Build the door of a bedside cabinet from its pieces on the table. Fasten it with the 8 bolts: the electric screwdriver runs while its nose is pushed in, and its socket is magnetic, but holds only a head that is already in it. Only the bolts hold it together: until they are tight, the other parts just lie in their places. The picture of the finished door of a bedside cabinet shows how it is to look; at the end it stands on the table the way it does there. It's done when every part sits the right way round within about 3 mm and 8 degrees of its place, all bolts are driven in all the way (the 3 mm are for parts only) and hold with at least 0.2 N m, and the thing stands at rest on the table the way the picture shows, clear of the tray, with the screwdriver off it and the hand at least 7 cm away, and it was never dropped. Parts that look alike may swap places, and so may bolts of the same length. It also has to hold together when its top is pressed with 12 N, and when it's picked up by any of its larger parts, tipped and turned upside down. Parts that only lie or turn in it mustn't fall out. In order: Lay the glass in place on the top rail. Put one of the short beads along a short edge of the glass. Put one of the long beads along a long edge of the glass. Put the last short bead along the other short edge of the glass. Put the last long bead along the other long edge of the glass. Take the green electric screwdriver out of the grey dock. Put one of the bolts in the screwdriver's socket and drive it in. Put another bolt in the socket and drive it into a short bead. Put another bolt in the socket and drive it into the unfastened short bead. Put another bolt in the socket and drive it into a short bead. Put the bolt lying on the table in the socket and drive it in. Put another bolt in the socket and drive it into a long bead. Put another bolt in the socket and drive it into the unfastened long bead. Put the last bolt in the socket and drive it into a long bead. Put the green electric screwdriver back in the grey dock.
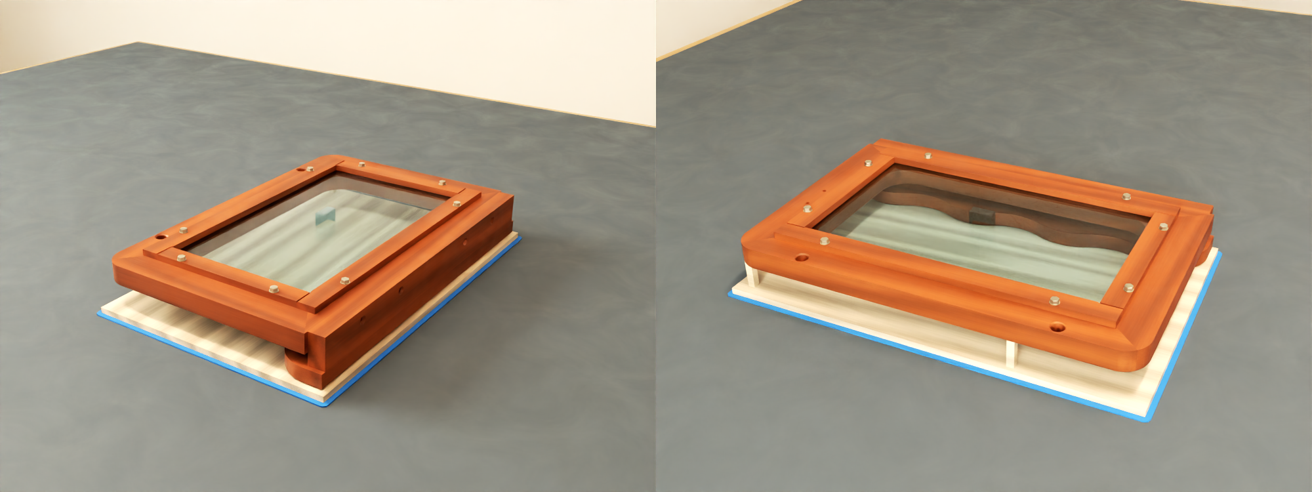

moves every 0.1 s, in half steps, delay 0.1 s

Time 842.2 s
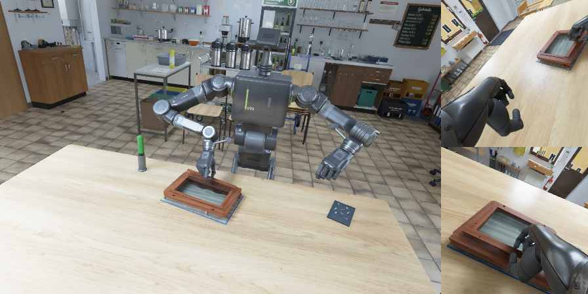C527 R501678515525596487458499409004t518534606i518560607m506545563r490543556l478542551e433620586 L610638469490599514578499562013t517473606i518433607m507456574r490460566l479461559e679614534

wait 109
R500500502
R500504502498498498500
R500508502498498496500
R498512502500498494500
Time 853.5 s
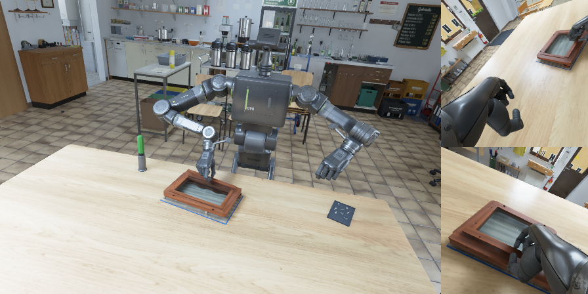C527 R501679515526596487459498409004t518534606i518560607m506545563r490543556l478542551e433621586 L610638469490599514578499562013t517473606i518433607m507456574r490460566l479461559e679614534

R498514502500500494500
R498512502500500494500
R500510502
R500508502
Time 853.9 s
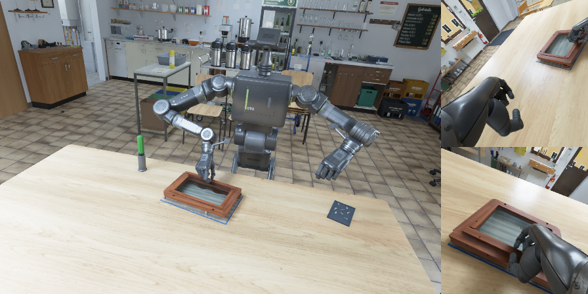C527 R501682516529595487459500409004t518534606i518560607m506545563r490543556l478542551e433621588 L610638469490599514578499562013t517473606i518433607m507456574r490460566l479461559e679614534

R500506500
R498504498
R498502496
R496502496t500508496i501493497
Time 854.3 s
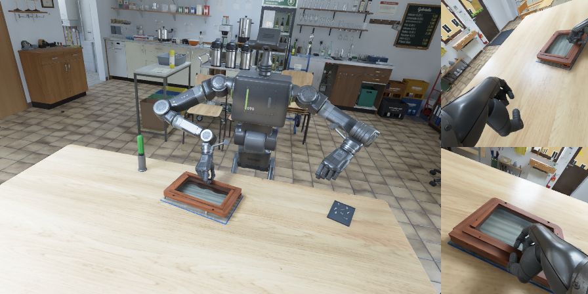C527 R501683515530595487459500409004t518533606i519560607m506545563r490543556l478542551e433621588 L610637469490599514578499562013t517473606i518433607m507456574r490460566l479461559e679614534

R496502494
R494502494
R494504494
hold
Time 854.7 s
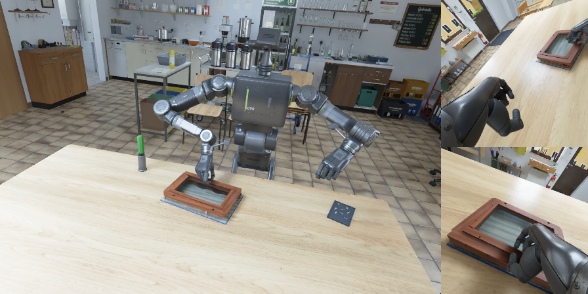C527 R500683514529595487459500409004t518533606i518560607m506545563r490543556l478542551e433621588 L610637469490599514578499562013t517473606i518433607m507456574r490460566l479461559e679614534

R496504498
hold
R498506500
hold
Rt501508497
